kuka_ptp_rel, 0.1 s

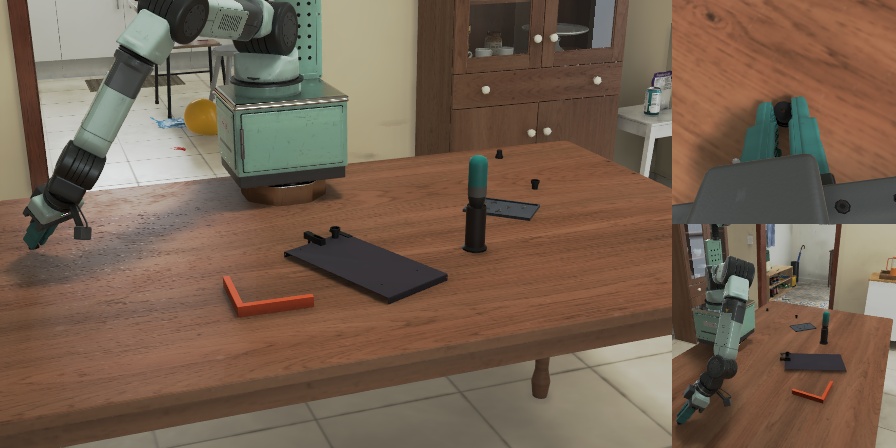R joints 39 71 -22 84 -37 35 125, 209 -554 37, -50 -42 -76, -64 77 0, 13. Camera 1975 -529 685, -89 30 -35, 32 95 -1

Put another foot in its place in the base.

PTP_REL {A1 2.49, A2 -2.44, A3 2.91, A4 1.29, A5 1.34, A6 -0.63, A7 -3.01}
GRIP(0.5)
